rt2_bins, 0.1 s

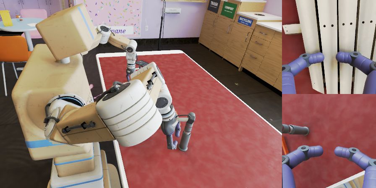R 402 -291 237, 42 0 -91, -55 -80 -25, 18, tips 0 -18 130, 0 17 131. L 413 486 17, 1 2 -100, 24 -97 -2, 18, tips 0 19 130, 0 -15 131. Base. Camera 112 -711 758, 26 79 -56, 96 -27 6

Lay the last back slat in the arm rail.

0 128 128 128 128 128 128 219 128 128 128 128 128 128 128 128 128 128 128 128 248 128 128 128 128 128 128 128 128 128
